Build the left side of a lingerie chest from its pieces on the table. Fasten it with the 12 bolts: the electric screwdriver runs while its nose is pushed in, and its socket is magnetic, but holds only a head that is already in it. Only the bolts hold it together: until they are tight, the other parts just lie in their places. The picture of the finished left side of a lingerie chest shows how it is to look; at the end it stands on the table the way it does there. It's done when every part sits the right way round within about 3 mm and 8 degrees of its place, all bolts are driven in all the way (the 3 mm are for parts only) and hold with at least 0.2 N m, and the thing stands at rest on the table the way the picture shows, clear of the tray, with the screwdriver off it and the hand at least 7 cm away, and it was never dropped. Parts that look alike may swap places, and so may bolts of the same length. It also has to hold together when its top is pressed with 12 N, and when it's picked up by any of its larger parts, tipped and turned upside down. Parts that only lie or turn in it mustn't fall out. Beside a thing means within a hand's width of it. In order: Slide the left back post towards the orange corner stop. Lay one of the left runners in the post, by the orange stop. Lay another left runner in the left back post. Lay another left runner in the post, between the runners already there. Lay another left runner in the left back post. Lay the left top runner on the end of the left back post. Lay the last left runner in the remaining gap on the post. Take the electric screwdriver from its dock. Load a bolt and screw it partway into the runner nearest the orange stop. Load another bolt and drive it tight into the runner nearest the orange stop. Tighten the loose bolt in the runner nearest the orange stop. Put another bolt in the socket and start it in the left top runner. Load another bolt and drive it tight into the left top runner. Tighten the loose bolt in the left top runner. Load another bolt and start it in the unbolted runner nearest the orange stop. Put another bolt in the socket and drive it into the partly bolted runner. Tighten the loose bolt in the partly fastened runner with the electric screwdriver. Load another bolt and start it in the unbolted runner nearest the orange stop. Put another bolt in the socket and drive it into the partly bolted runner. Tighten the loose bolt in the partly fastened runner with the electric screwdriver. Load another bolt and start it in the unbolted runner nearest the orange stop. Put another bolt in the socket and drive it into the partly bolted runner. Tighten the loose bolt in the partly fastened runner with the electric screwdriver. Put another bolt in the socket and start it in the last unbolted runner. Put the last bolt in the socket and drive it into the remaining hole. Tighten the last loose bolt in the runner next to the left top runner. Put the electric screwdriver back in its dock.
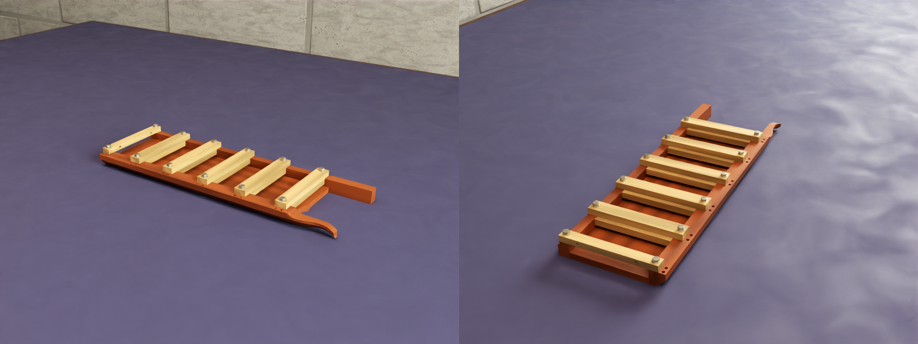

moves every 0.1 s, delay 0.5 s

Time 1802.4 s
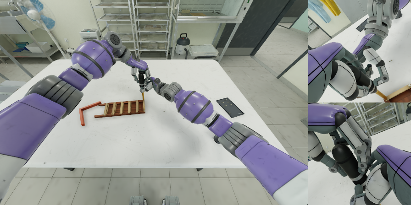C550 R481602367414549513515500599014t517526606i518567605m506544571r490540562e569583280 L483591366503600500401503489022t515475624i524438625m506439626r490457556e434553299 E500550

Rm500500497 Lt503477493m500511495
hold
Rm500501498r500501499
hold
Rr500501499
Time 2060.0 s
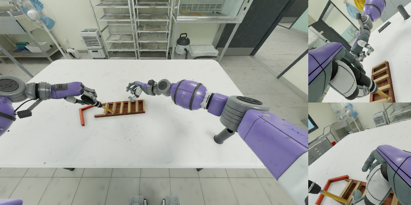C550 R463603350419549468464500593029t516516607i516577608m506543574r490540566e566565294 L426591330528592529414537466022t516475625i523438625m506439626r490457556e383563238 E500550

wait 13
Li499509497
hold
Lm500512494
hold
hold
hold
hold
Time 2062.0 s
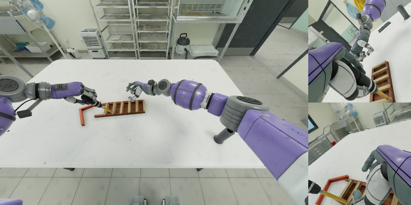C550 R463603350419549468464500593029t516516607i516577608m506543574r490540566e566565294 L426591330528592529414537466022t515475624i524438625m506439626r490457556e383563238 E500550

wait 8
L500500499
hold
L499501498
L499501498
L500502498
L500502498
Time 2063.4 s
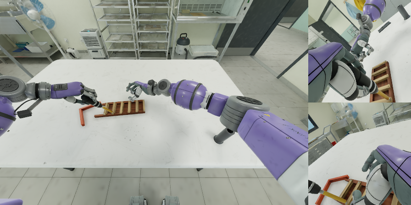C550 R463603350419549468464500593029t516516607i516577608m506543574r490540566e566565294 L426591330528592529414537466022t515475624i524438625m506439626r490457556e383563238 E500550

L500502499t501478494
L501501500
hold
L502500501
Li498509497
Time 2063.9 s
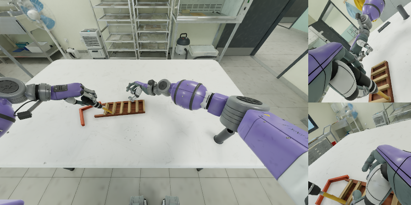C550 R463603350419549468464500593029t516516607i516577608m506543574r490540566e566565294 L426592329528592529414537466022t515475624i524438625m506439626r490457556e382564237 E500550

hold
hold
hold
hold
hold
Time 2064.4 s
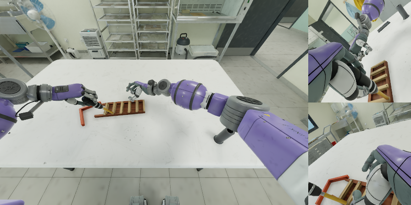C550 R463603350419549468464500593029t516516607i516577608m506543574r490540566e566565294 L427593329528592529414537466022t515476625i524438625m506439626r490457556e383564237 E500550

hold
hold
hold
Lt502477494
hold
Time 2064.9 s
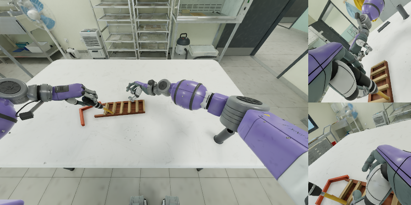C550 R463603350419549468464500593029t516516607i516577608m506543574r490540566e566565294 L427593329528592529414537466022t515476625i524438625m506439626r490457556e383564237 E500550

hold
hold
hold
hold
hold
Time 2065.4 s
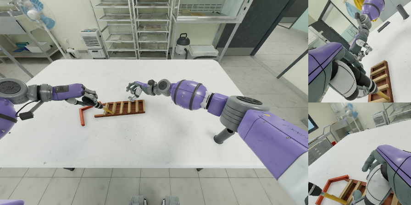C550 R463603350419549468464500593029t516516607i516577608m506543574r490540566e566565294 L427593329528592529414537466022t515476625i524438625m506439626r490457556e383564237 E500550

hold
hold
hold
hold
hold
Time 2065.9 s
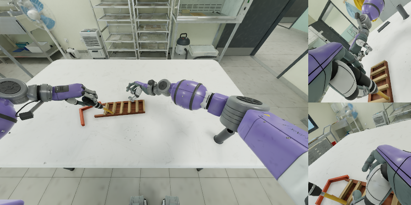C550 R463603350419549468464500593029t516516607i516577608m506543574r490540566e566565294 L427593329528592529414537466022t515476625i524438625m506439626r490457556e383564237 E500550

hold
hold
hold
hold
hold
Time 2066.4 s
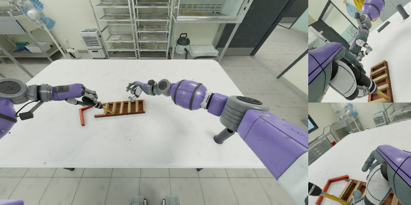C550 R463603350419549468464500593029t516516607i516577608m506543574r490540566e566565294 L427593329528592529414537466022t515476625i524438625m506439626r490457556e383564237 E500550

hold
hold
hold
Lt501477493
hold
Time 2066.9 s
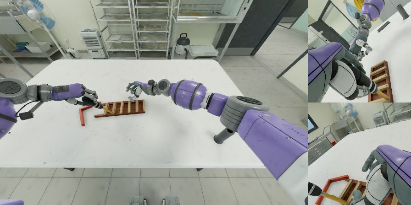C550 R463603350419549468464500593029t516516607i516577608m506543574r490540566e566565294 L427593329528592529414537466022t515476625i524438625m506439626r490457556e383564237 E500550

hold
hold
hold
hold
hold
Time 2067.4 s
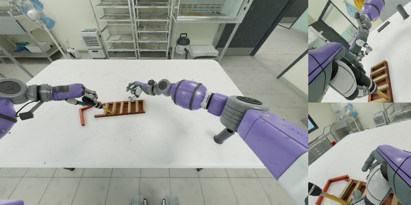C550 R463603350419549468464500593029t516516607i516577608m506543574r490540566e566565294 L427593329528592529414537466022t515475625i524438625m506439626r490457556e383564237 E500550

hold
hold
hold
hold
L505498505497500502500
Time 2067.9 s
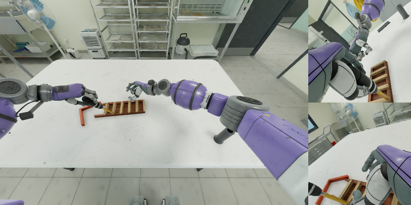C550 R463603350419549468464500593029t516516607i516577608m506543574r490540566e566565294 L427593329528592529414537466022t515475625i524438625m506439626r490457556e383564237 E500550

L512495512491500507500
R500500500 L517494518487500511500
L518495521486500512500
L517497520487500512500
L518498519487500512500
